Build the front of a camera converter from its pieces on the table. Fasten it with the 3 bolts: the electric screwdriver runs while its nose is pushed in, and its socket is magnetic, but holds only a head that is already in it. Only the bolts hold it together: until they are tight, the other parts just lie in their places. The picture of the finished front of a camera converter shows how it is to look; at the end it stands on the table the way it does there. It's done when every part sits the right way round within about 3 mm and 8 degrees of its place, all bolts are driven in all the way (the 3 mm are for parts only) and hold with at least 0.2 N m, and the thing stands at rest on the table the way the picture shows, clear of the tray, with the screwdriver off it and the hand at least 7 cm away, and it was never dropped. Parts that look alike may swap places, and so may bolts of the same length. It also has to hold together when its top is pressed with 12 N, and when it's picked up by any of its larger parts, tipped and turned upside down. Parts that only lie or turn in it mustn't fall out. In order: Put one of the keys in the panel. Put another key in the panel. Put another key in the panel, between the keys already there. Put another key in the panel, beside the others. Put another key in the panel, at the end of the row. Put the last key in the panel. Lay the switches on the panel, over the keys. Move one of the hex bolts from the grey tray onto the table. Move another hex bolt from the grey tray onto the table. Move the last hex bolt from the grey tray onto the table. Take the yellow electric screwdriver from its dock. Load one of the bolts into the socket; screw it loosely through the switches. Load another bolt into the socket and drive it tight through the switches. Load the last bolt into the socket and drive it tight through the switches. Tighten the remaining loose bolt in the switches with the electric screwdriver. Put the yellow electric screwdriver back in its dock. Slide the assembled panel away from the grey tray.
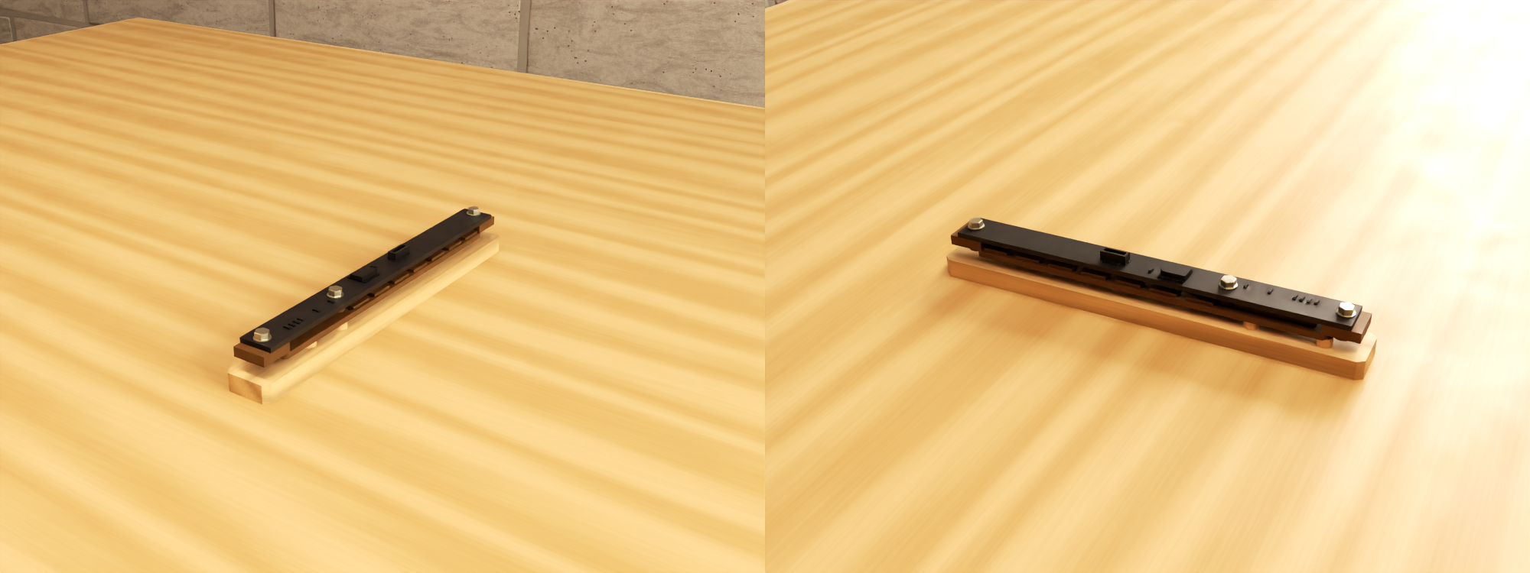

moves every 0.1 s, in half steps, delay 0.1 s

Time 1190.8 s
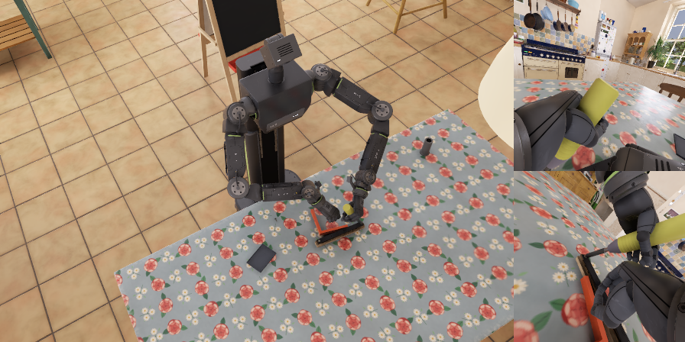C553 R556924498512599493585486450000t514534590i516542591m505538553r491536547l481535543e455876512 L564902485426558465464511593000t514461599i518457606m505465601r490462603l477458591e610851587

hold
Lt505476485
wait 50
Li498525486
hold
hold
hold
hold
hold
Ll499500500
hold
hold
Ll501501500
hold
hold
hold
hold
hold
hold
hold
hold
hold
hold
hold
hold
hold
hold
R496498504 L498490502l501501499
R488500504500496500500 L492474500
R476500505500490500500 L480458501498502498500
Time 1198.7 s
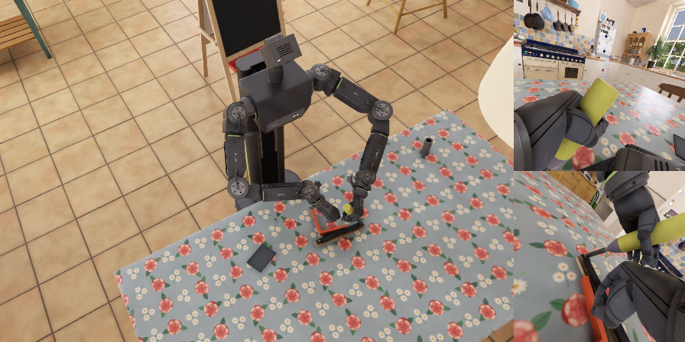C553 R556924498512599493585486450000t514534590i516542591m505538553r491536547l481535543e455876512 L564901485426557465465511593000t514461599i518457605m505465601r490462603l477458591e610851588

R460502507500482500500 L458448513494506494500
R442506506500474502500 L435456530490512490500l500499500
R424510507500466502500 L416482549484520487500
R412512507500460502500 L406508561478524485500
R406514509500458502500 L402524567477528483500
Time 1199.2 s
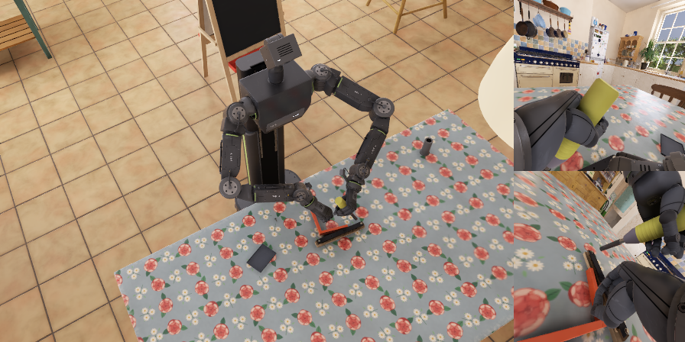C553 R548925499512599494591487461000t514534590i516542591m505538553r491536547l481535543e445873510 L557893488427559466469516594000t514461599i518457605m505465601r490462603l478457591e611850590

R406514509502456502500 L400528569477528483500
R404516509502456502500e437430482 L400528571477528483500
R404514507502456502500 L400528571477528483500
R402514507502456502500 L400528571477528483500
R404514509502456502500 L400528571477528483500
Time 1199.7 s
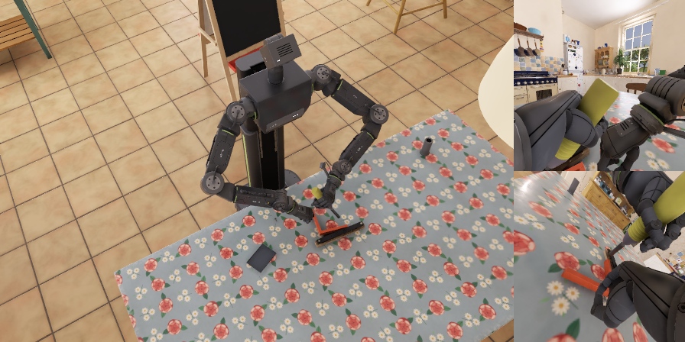C553 R526929501512599498599488496000t514534590i516542591m505538553r491536547l481535543e429860508 L533900504428562471494537593000t514461599i518457605m505465601r490462603l478457591e608866596

R404512509502458502500 L400528571477528483500
R408510511502458502500 L398528571477528483500e466548505
R414508513502460500500 L396526573477528483500e464544501
R426508512502464500500 L396526573477526483500e462540495
R442506508502472500500 L396526571477526483500l499500500
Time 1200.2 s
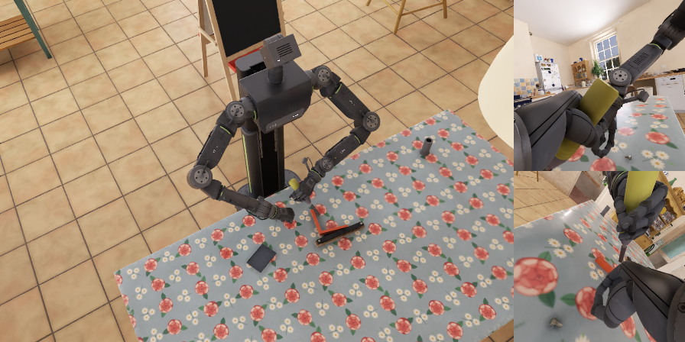C553 R505931503511599502596489527000t514534590i516542591m505538553r491536547l481535543e417852510 L510907520430566474519552583000t514461599i518457605m505465601r490462603l478457591e600878599

R460506505500480502500 L396526569477528483500
R474504503500488502500 L396526569477528483500
R486502504500492502500 L398526569477528481500
L398528571477528481500l501500500
L400530571477528481500e445522470
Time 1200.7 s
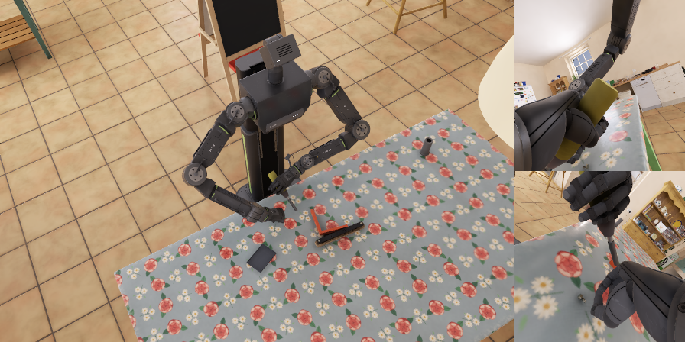C553 R496933504510599504591489541000t514534590i516542591m505538553r491536547l481535543e413852513 L487913535433570475541563566000t514461599i518457605m505465601r490462603l477457591e590887597

R500498502 L400530571477528483500e443518468
L414534557479526483500
L443548528484520487500
L472556499490512492500
L497548484494506496500
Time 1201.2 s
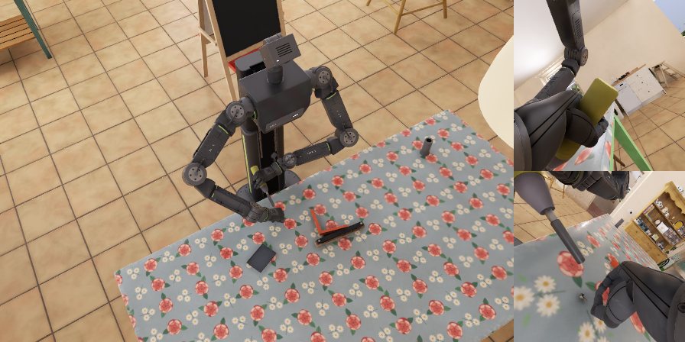C553 R495933504510599504590490542000t514534590i516542591m505538553r491536547l481535543e413852513 L466922548437574475560566545000t514461599i518457605m505465601r490462603l478456591e578892592

L507532482l499500500
L508516488
hold
hold
Ll501500500
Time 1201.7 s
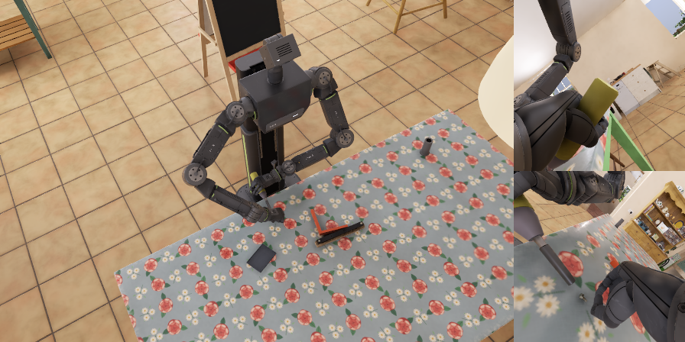C553 R495933504510599504590490542000t514534590i516542591m505538553r491536547l481535543e413852513 L466929544438574475562566541000t514461599i518457605m505465601r490462603l477456591e574895594

hold
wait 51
R500504504500502500500 L506506502498502498500
R500514504500506500500 L512516502496506496500
R498522504500508500500 L514522500
R496524504500510500500 L512518498498504496500
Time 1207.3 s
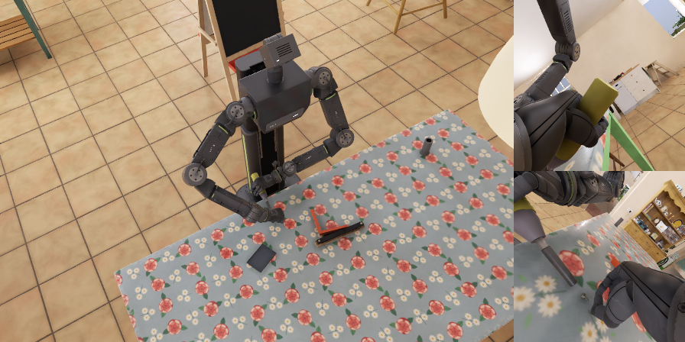C553 R495935505510599504591489540000t514534590i516542591m505538553r491536547l481535543e413853513 L467931544438575476564566540000t514461599i518457605m505465601r490462603l478456591e574895594

R498516504 L508512496
R498508504 L506510494
R500502504 L506506492
L506502492
L504498494
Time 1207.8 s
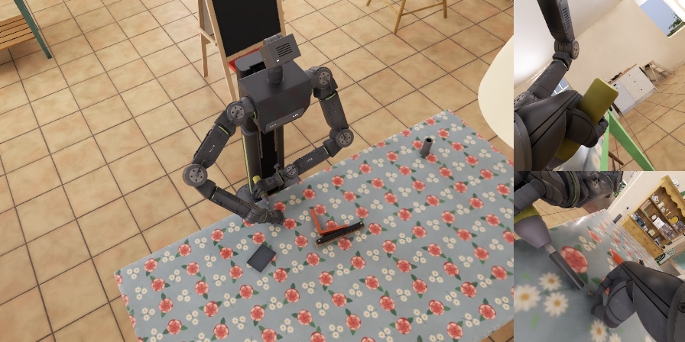C553 R495938505510599504593489536000t514534590i516542591m505538553r491536547l481535543e413854514 L469934543439575476565565539000t514461599i518457605m505465601r490462603l478456591e574895595

hold
L502498500
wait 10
Ll499500500
hold
hold
Ll501501500
hold
hold
Li498526486
hold
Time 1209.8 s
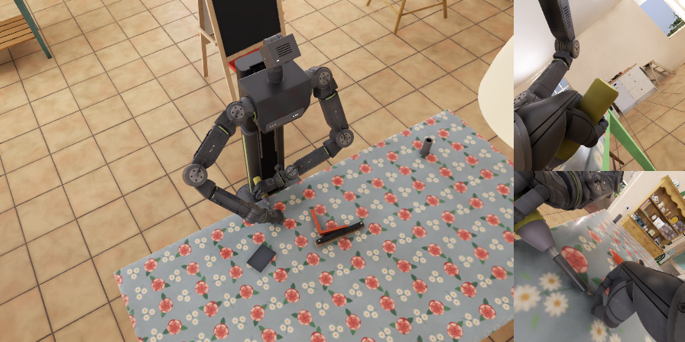C553 R495938505510599504593489536000t514534590i516542591m505538553r491536547l481535543e413854514 L469934542439575476565565539000t514461599i518457605m505465601r490462603l478456591e574895595

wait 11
Lt505476486
hold
L504498504
L506498504t505476485
L506498502
L506498498
L504498494
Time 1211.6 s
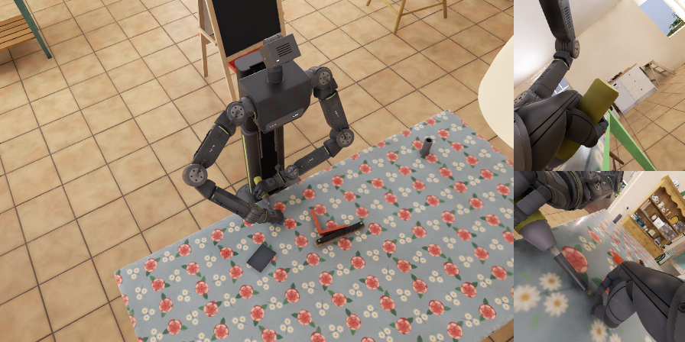C553 R495938505510599504593489536000t514534590i516542591m505538553r491536547l481535543e413854514 L470934542439575476565565539000t515461599i517457606m505465600r490462603l478457591e574895595

L504498494
R500502502 L504498494
R500508502
R502510502 Li498526485
R502510502
